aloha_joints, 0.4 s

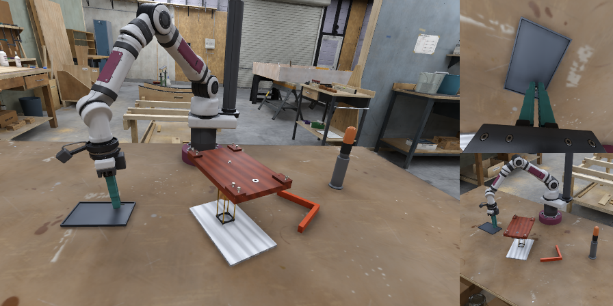R joints 37 47 96 -8 47 -156, 340 -243 25, -2 8 -100, -97 -22 0, 6. Camera 910 -54 407, -91 16 -38, 15 99 7
[0.650, 0.822, 1.672, -0.136, 0.825, -2.725, 0.07]

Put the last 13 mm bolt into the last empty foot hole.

[0.525, 0.628, 1.761, -0.272, 0.819, -2.586, 0.00]
